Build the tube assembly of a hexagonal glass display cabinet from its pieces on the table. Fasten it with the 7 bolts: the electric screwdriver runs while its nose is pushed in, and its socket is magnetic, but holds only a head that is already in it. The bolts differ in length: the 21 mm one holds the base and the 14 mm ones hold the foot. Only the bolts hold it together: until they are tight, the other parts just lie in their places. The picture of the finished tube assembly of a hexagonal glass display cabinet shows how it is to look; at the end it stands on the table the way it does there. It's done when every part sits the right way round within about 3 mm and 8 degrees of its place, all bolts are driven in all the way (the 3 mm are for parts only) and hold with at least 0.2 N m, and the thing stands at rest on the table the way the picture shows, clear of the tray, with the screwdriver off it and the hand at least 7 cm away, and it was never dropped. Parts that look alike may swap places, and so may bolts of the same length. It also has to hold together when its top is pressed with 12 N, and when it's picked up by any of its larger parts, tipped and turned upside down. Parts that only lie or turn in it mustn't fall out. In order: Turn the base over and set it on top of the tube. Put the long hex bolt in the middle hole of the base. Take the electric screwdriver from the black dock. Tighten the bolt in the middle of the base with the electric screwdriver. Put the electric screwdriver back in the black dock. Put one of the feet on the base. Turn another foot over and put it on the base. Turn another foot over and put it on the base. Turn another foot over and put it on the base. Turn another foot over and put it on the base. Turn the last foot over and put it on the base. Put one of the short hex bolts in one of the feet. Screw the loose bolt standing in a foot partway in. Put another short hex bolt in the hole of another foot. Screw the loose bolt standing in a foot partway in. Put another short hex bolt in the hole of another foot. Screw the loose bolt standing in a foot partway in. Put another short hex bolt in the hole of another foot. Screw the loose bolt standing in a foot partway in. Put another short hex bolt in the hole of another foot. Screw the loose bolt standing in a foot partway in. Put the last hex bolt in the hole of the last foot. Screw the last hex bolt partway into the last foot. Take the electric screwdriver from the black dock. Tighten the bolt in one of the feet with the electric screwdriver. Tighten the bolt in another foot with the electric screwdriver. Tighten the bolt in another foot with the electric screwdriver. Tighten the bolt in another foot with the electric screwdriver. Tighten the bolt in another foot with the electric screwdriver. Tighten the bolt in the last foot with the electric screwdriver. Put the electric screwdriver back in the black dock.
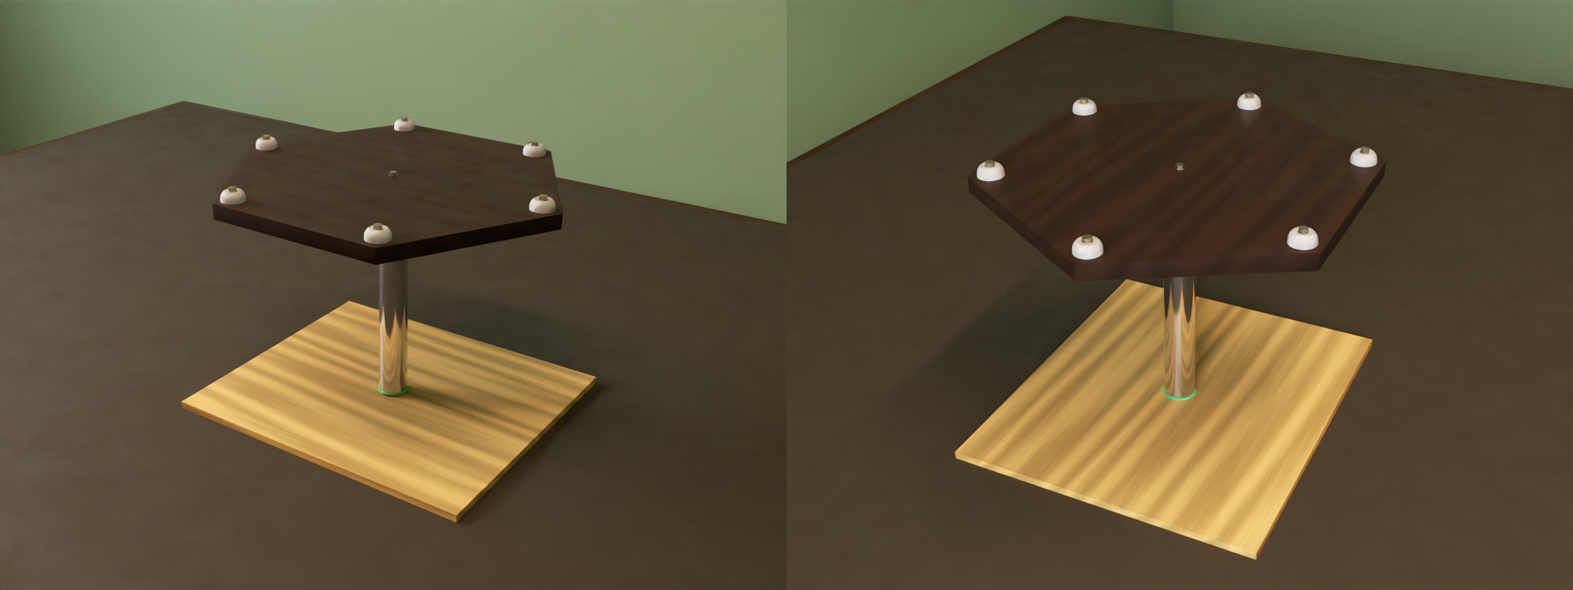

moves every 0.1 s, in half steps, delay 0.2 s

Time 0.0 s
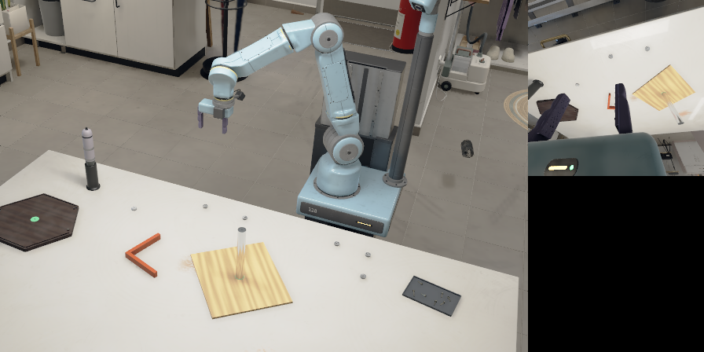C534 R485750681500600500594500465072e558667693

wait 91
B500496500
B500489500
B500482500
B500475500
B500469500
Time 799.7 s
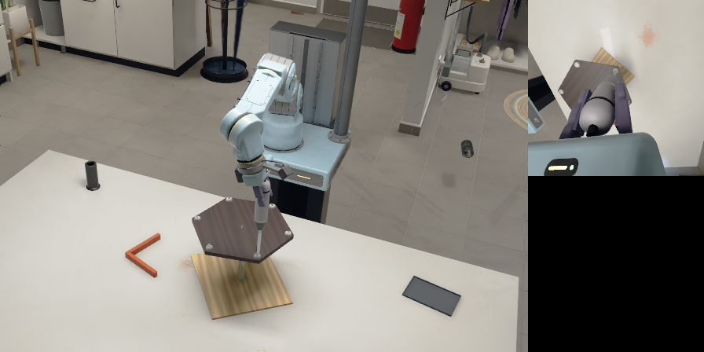C534 R517723550530595488466499406034e521676635

R500508500
hold
R500508500
hold
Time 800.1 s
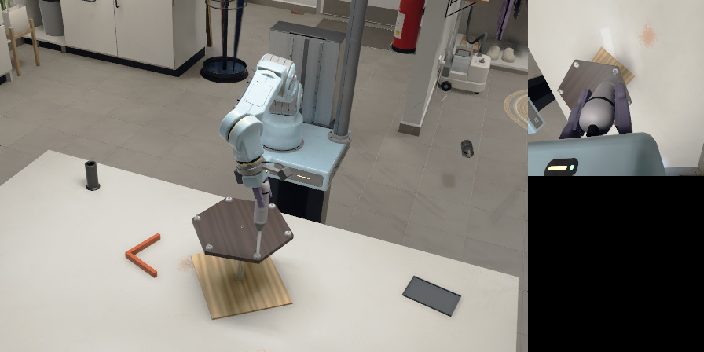C534 R516724550530595489466500406034e521677635

R500508500
R500508500
hold
R500508500
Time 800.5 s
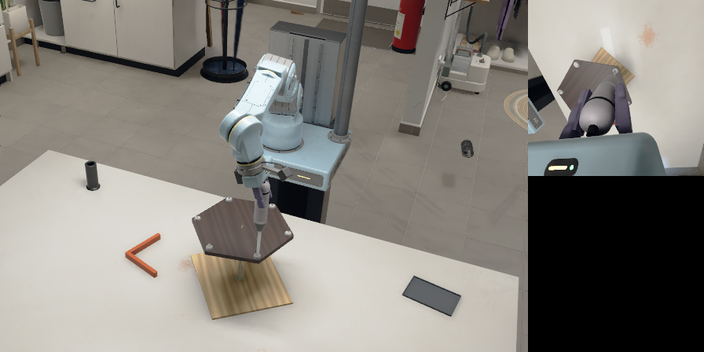C534 R516724550530595489466499406034e521676635

hold
R500508500
R501510498
hold
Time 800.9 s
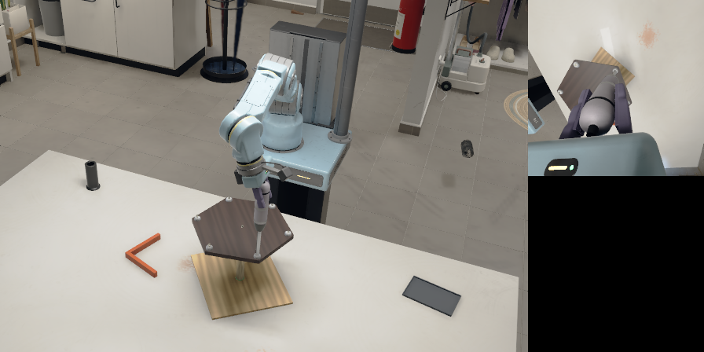C534 R516724550530595488466499406034e521676635

hold
R500508500
hold
hold
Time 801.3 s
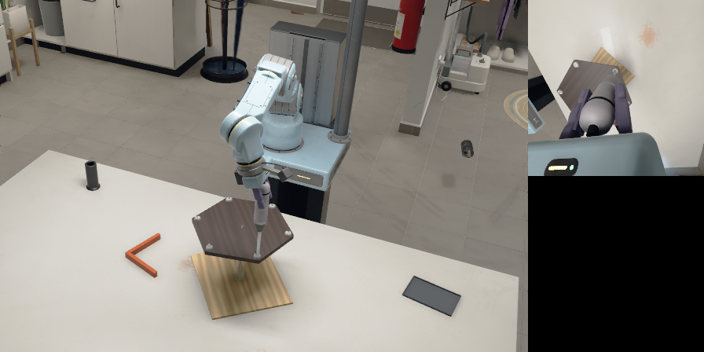C534 R516725550530595489466500406034e521677635

R500510500
hold
hold
hold
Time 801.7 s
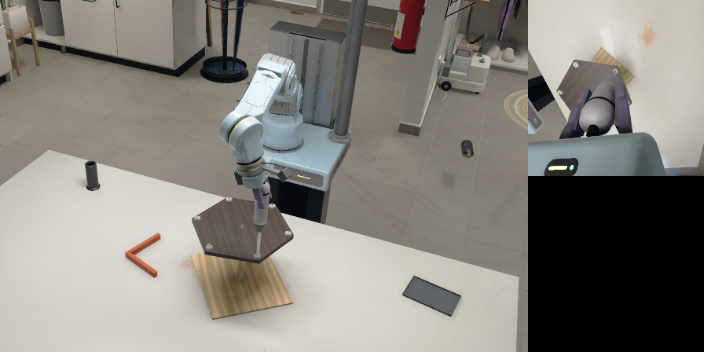C534 R516725550530595488466499406034e521676635

hold
R500510500
hold
hold
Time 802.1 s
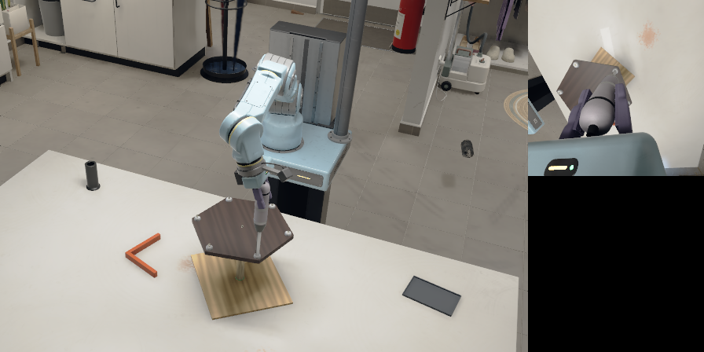C534 R516725550530595488466499406034e521676635

hold
hold
R501510498
hold
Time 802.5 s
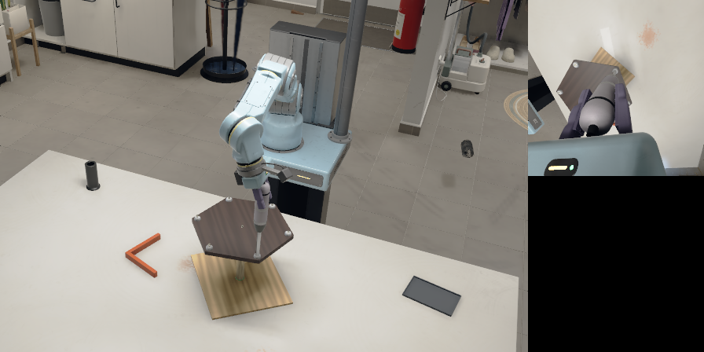C534 R516725550530595488466499406034e521676635

hold
R500510500
hold
hold
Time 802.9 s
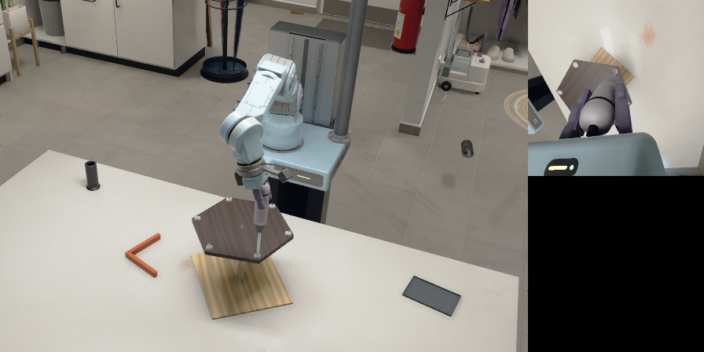C534 R517725550530595489466499406034e521677635

hold
hold
hold
R500510500
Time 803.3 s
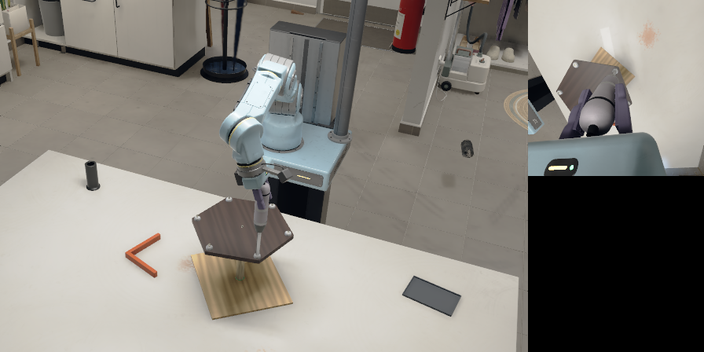C534 R516725550530595489466499406034e521676635

hold
hold
hold
R500510500
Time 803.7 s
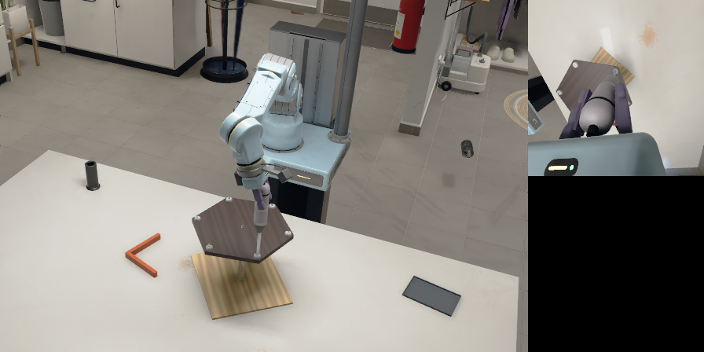C534 R516725550530595488466499406034e521676635

hold
hold
hold
R501510498
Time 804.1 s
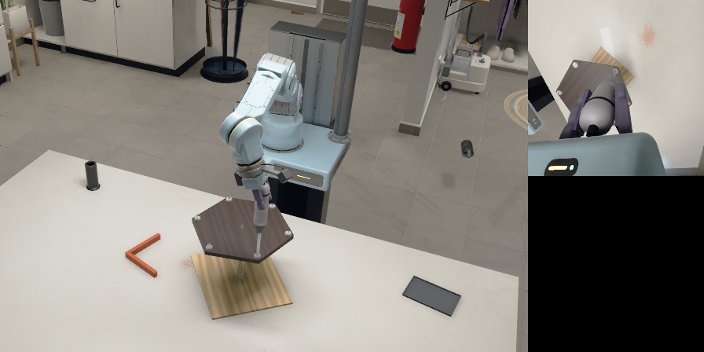C534 R516726550530595488466499406034e521676635

hold
hold
R500510500
hold
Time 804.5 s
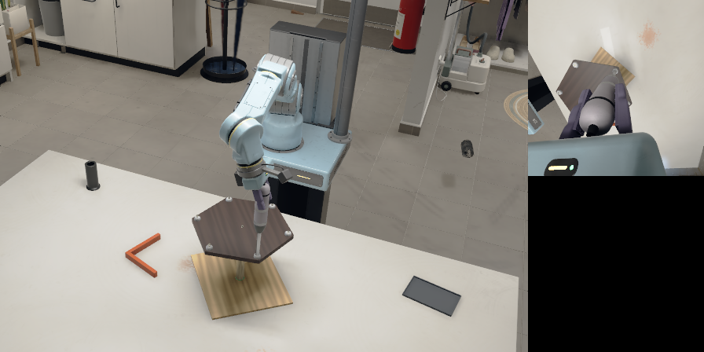C534 R517726550530595489466500406034e521677635

hold
hold
hold
hold
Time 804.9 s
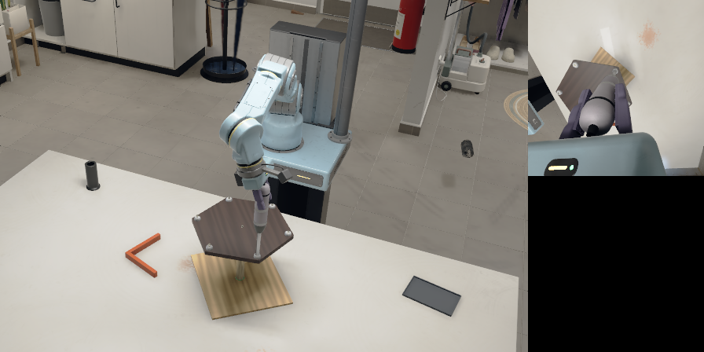C534 R516726550530595489466499406034e521676635

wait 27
R501508503500500500500
R502506505497500501500
R502502508496500500500
R503502511493500501500
R505504516490500501500
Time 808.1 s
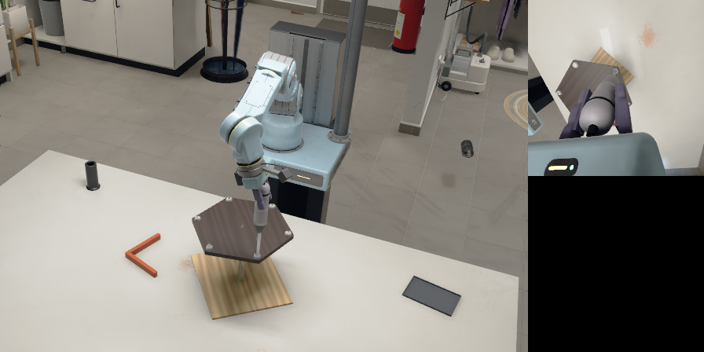C534 R517725550530595487466498406034e522675636

R506504519489500503500
R504504518488500501500
R501504519488500501500
R503504520488500501500
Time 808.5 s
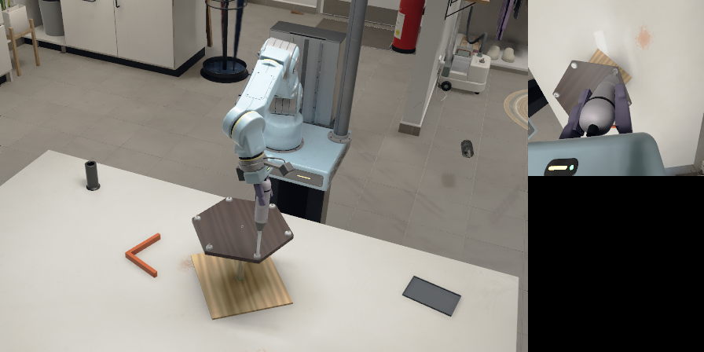C534 R517725554528594480466490407034e524666642

R503506520488500501500
R503506520490498501500
R503506520490498501500
R503508520488500501500
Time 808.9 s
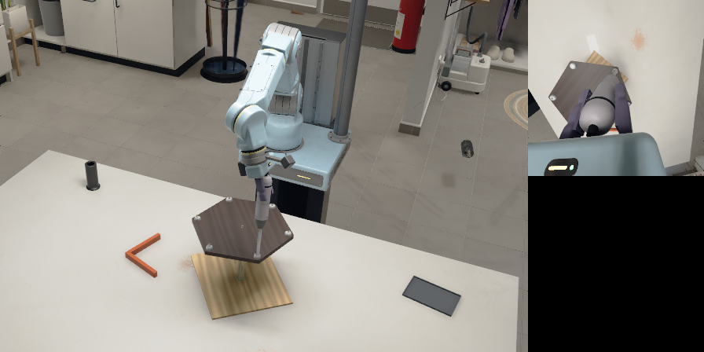C534 R518725558527592470465481408034e525659649

R503508520488500501500
R503508520490500501500
R502508517490500501500
R503506515493500501500
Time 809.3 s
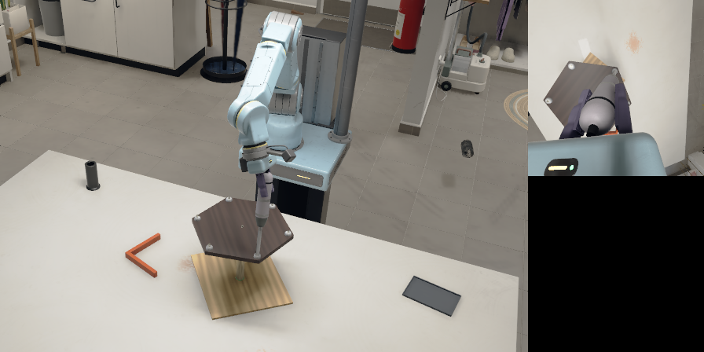C534 R518725562526588461466471411034e525653656

R501502514493500501500
R503498511495500502500
R502492505497498501500
R501488503
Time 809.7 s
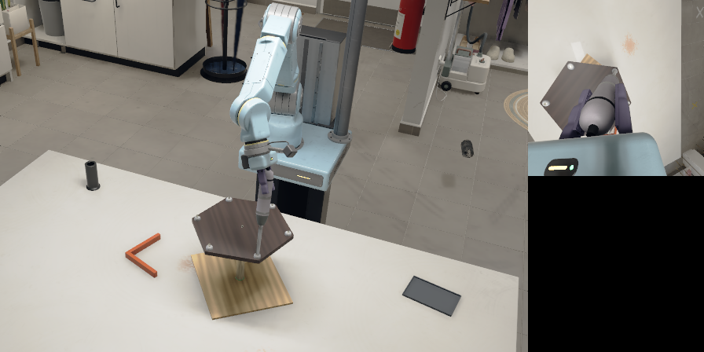C534 R519726566525585454466463414034e525649662

R499486502
R499490502
R500492500
R494490499
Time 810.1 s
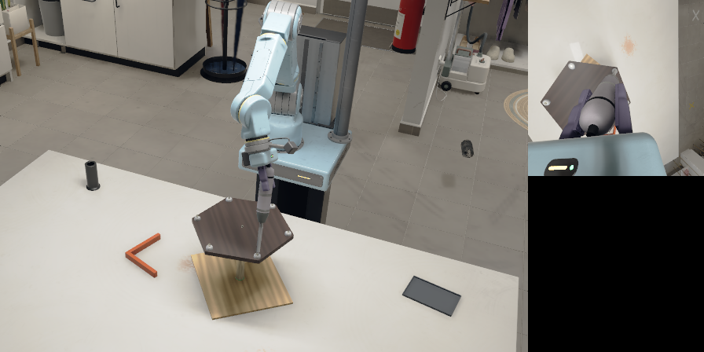C534 R519724567525585453467462414034e525648663

R486488497503500499500
R466488491510500499500
R447488485517500498500
R424490477522500496500
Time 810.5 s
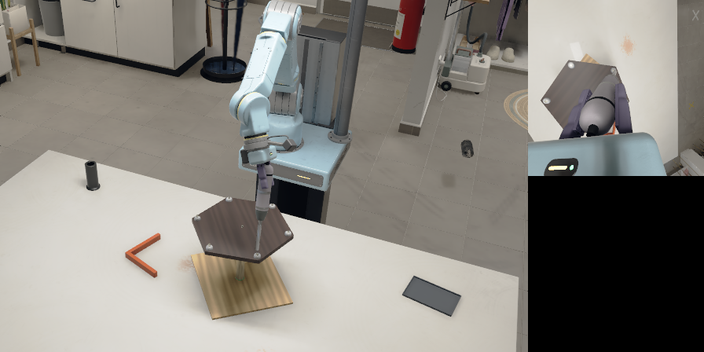C534 R518722566525585454467463413034e524648663

R410494474527500496500
R413496476524500497500
R422496476522500498500
R431498481520502497500
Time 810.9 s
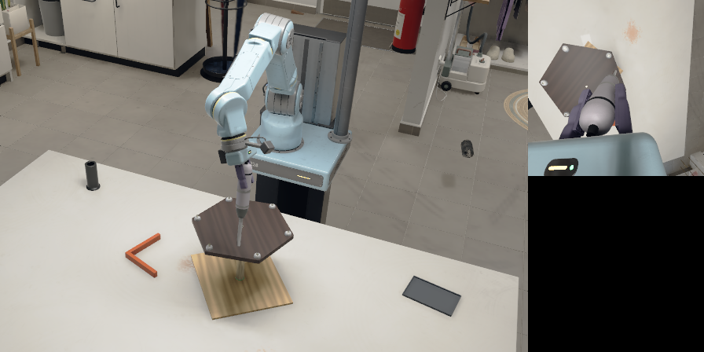C534 R503720562528591469466479408034e517657653

R440502481519502499500
R450504484514500499500
R465504490510500499500
R478506495505500498500
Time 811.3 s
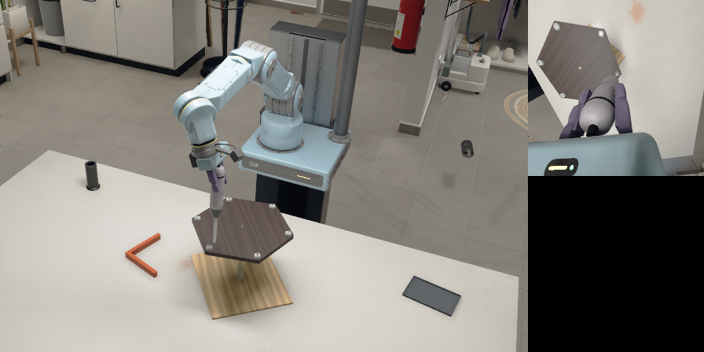C534 R487720558529594484465494406034e507673641

R490502497503500499500
hold
hold
hold
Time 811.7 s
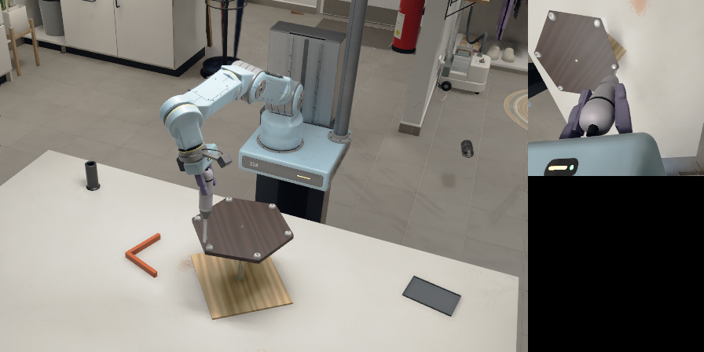C534 R482722556530595488465500406034e501684635

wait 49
R502498501
hold
R504498500
R507498499
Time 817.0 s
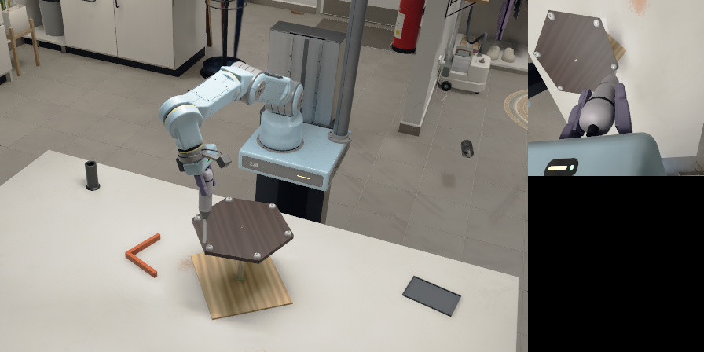C534 R482722556530595488465500406034e501684635

R509498500
R511500501
R509500500
R510500499
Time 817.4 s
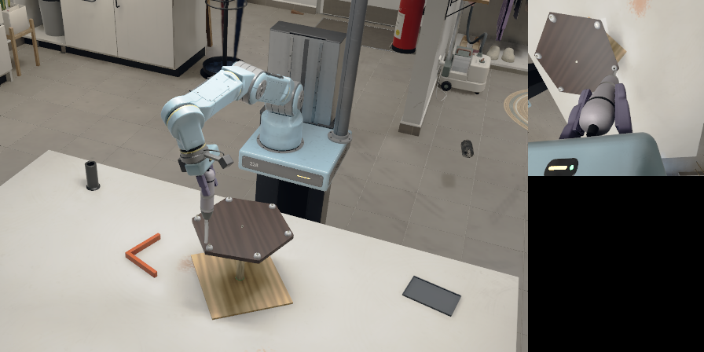C534 R483722556530595488465499406034e502683635

R507502499
R504504500
R502506501
R499506502
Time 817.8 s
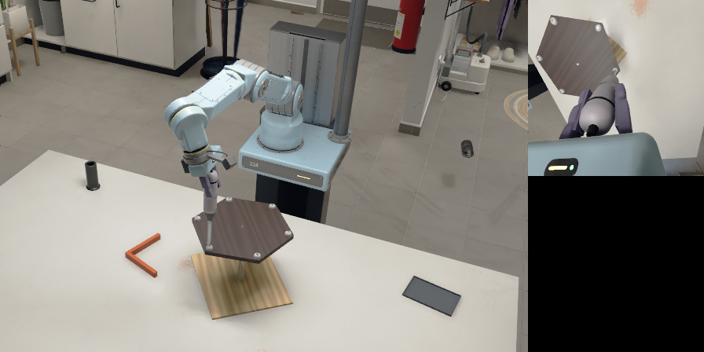C534 R485722556530595488465500406034e503682636

R499506502
R500498500
R500498500
hold
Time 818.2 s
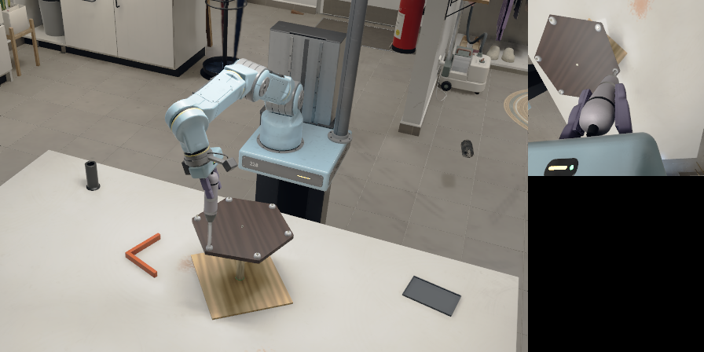C534 R485723556530595488465499406034e503682636

hold
hold
hold
hold
hold
